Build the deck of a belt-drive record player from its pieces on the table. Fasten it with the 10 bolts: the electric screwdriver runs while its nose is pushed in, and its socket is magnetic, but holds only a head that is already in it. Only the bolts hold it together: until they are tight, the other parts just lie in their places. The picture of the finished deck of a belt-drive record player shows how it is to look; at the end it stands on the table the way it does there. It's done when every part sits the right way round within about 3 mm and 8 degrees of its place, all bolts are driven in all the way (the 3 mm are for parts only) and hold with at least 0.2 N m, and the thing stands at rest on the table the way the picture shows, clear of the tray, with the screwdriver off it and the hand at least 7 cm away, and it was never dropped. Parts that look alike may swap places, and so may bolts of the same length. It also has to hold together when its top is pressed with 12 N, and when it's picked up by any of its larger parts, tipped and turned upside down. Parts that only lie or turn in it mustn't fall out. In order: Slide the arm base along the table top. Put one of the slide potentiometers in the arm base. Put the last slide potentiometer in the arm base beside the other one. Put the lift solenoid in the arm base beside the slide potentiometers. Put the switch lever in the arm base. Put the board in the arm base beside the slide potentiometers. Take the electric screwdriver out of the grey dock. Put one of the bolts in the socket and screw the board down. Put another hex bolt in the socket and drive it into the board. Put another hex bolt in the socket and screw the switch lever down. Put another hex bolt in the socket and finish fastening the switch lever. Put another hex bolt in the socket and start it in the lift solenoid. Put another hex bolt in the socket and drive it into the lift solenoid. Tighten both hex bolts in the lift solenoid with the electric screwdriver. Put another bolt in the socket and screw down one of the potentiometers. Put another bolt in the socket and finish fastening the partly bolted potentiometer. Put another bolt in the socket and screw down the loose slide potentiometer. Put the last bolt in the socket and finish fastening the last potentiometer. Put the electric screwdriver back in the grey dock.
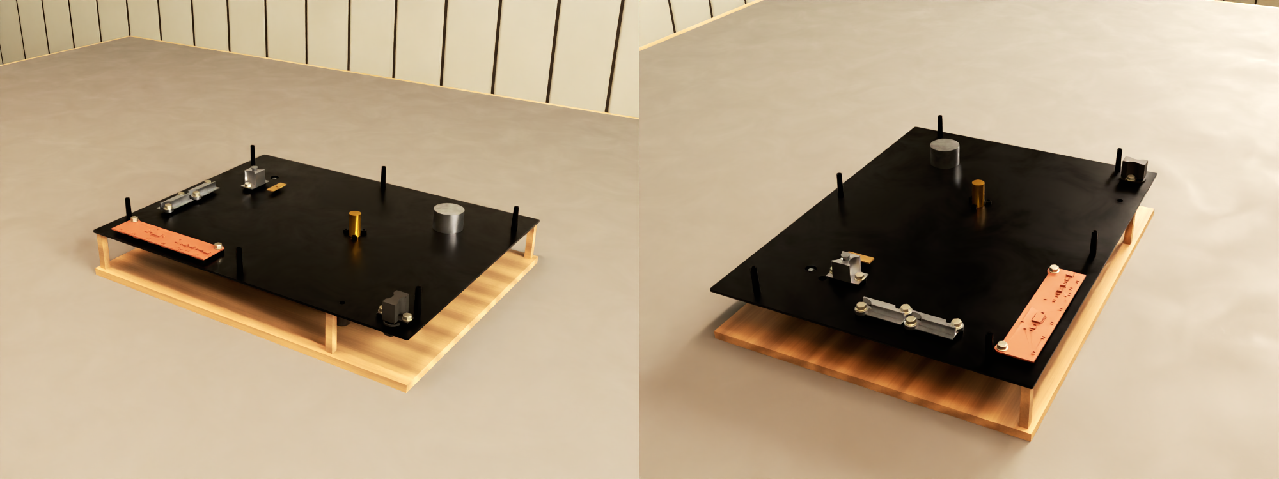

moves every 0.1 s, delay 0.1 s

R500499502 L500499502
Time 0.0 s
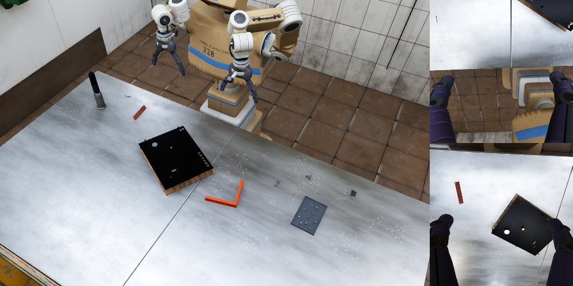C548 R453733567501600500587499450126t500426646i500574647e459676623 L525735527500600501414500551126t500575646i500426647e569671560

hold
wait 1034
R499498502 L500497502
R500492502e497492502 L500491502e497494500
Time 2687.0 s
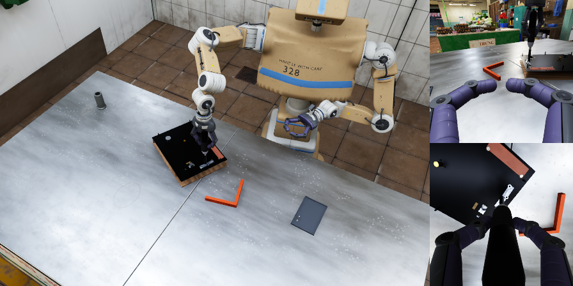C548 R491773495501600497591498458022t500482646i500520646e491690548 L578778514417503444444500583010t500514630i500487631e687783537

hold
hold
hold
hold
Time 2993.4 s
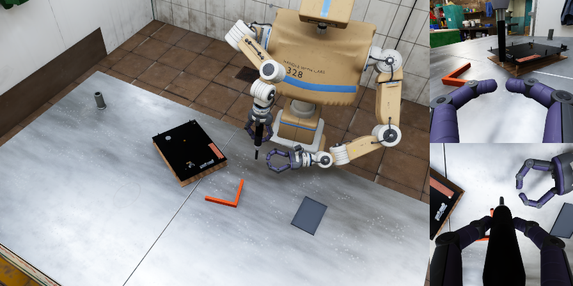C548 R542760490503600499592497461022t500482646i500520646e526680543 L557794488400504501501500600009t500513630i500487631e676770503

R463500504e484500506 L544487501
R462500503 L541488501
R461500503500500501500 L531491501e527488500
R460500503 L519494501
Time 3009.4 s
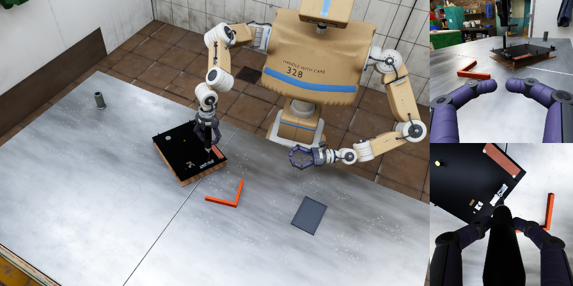C548 R495766493502600498592498460022t500482646i500520646e507685548 L577788488400503501501500600009t500513630i500487631e698764503

hold
hold
hold
hold
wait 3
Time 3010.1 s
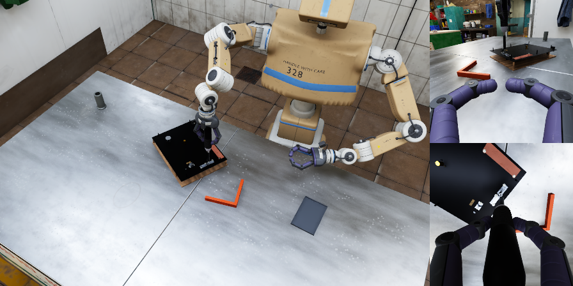C548 R495766493502600498592498460022t500482646i500520646e507685548 L577788488400503501501500600009t500513630i500487631e698764503

hold
hold
hold
hold
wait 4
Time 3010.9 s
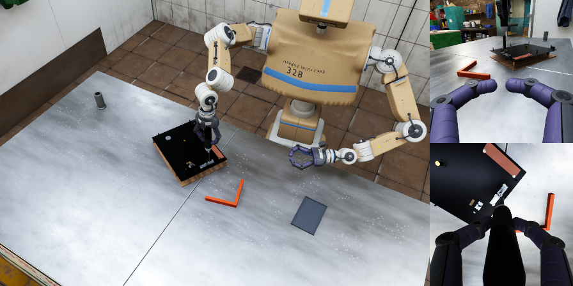C548 R495766493502600498592498460022t500482646i500520646e507685548 L577788488400503501501500600009t500513630i500487631e698764503

hold
hold
hold
hold
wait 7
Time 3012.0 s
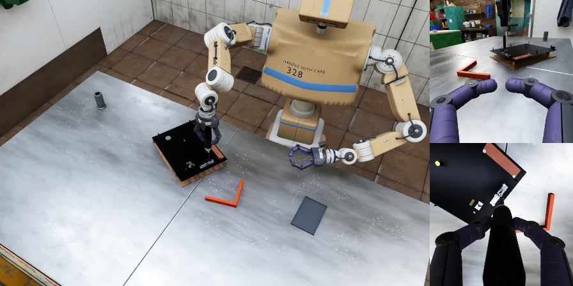C548 R495766493502600498592498460022t500482646i500520646e507685548 L577788488400503501501500600009t500513630i500487631e698764503

hold
hold
hold
hold
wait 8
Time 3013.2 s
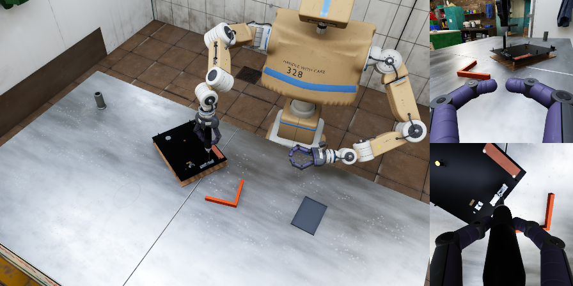C548 R495766493502600498592498460022t500482646i500520646e507685548 L577788488400503501501500600009t500513630i500487631e698764503

hold
hold
hold
hold
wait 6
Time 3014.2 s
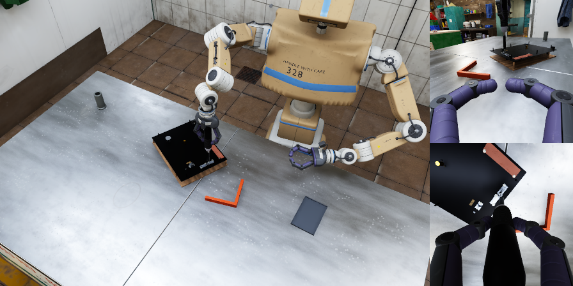C548 R495766493502600498592498460022t500482646i500520646e507685548 L577788488400503501501500600009t500513630i500487631e698764503

hold
hold
hold
hold
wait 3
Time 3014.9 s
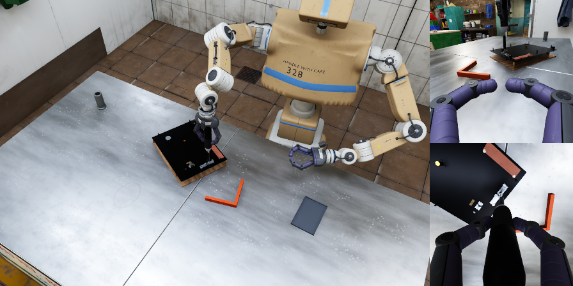C548 R495766493502600498592498460022t500482646i500520646e507685548 L577788488400503501501500600009t500513630i500487631e698764503

hold
hold
hold
hold
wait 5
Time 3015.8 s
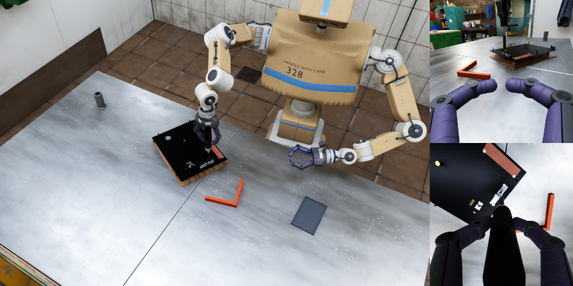C548 R495766493502600498592498460022t500482646i500520646e507685548 L577788488400503501501500600009t500513630i500487631e698764503

hold
hold
hold
hold
hold
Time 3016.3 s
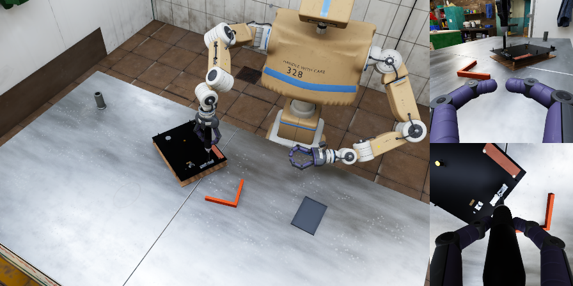C548 R495766493502600498592498460022t500482646i500520646e507685548 L577788488400503501501500600009t500513630i500487631e698764503

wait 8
Rt500529484
hold
hold
hold
Rt500529485
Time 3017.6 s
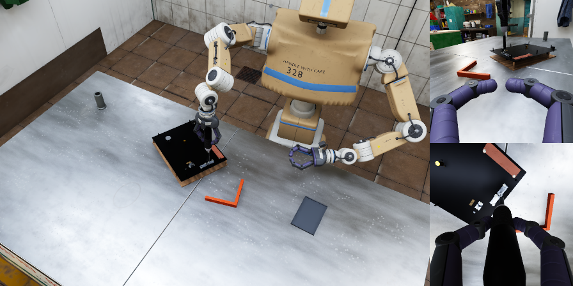C548 R495766493502600498592498460022t500482645i500521646e507685548 L577788488400503501501500600009t500513630i500487631e698764503

hold
hold
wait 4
R500502504
R500505505
